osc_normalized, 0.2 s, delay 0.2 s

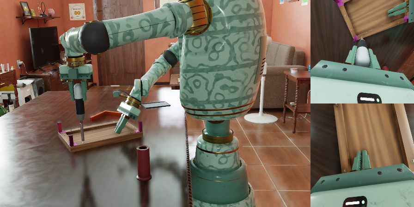R 409 110 26, 35 46 -81, 79 -61 0, 4. L 473 277 208, 1 -2 -100, -95 -30 0, 32. Base. Camera -227 1250 483, 36 -90 -26, -93 -37 -3

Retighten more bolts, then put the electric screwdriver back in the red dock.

[0.000, 0.000, 0.000, 0.000, 0.000, 0.000, 0.87, 0.000, -0.002, -0.003, 0.000, 0.000, 0.000, 0.59, 0.000, 0.000, 0.000]
